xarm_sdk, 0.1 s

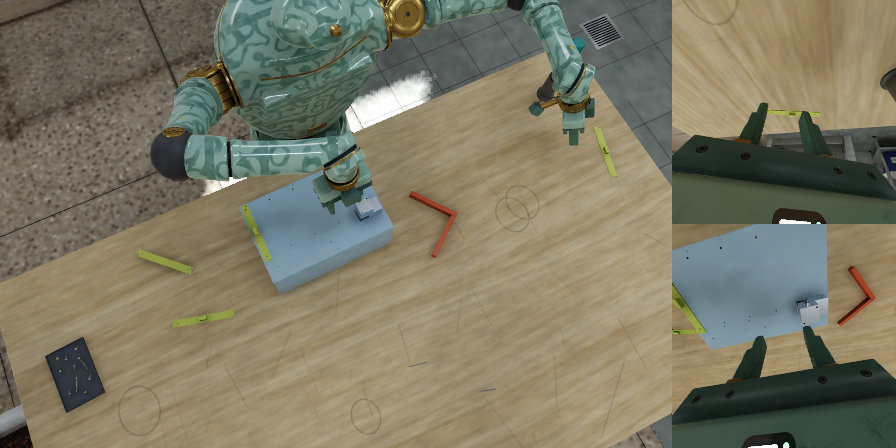R 484 -74 259, 8 2 -100, -1 100 2, 52. L 517 549 128, 29 26 -92, -81 58 -9, 44. Base. Camera 862 -271 1384, -29 13 -95, 43 90 0
right.set_servo_cartesian([483.6, -73.7, 258.6, 178.8, 4.3, -179.3])
right.set_gripper_position(403)
left.set_servo_cartesian([517.0, 549.0, 128.5, -174.4, 22.0, -123.3])
left.set_gripper_position(342)
base.move(0.0, 0.0, 0.0)

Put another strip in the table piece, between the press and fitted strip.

right.set_servo_cartesian([478.1, -113.3, 284.0, 177.6, 7.6, -179.5])
left.set_servo_cartesian([537.4, 593.2, 106.6, -177.5, 25.2, -117.0])
